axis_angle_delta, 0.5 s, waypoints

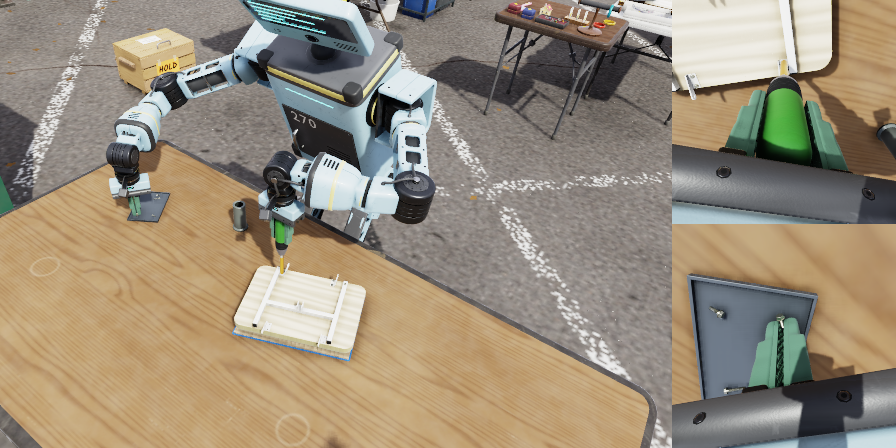R 526 -386 15, 0 0 -100, 83 -55 0, 3. L 465 160 185, -1 0 -100, 2 -100 0, 33. Base. Camera 1232 803 1094, -64 -40 -65, -58 81 7

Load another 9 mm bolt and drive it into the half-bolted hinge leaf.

right position: -0.1 0.0 0.0; rotation: 0.79 -0.15 -0.60 0.1; gripper: 0.6
left position: 0.0 0.0 -0.2; rotation: 0.35 -0.43 0.83 0.4; gripper: 2.3
base: 0.0 0.0 0.0
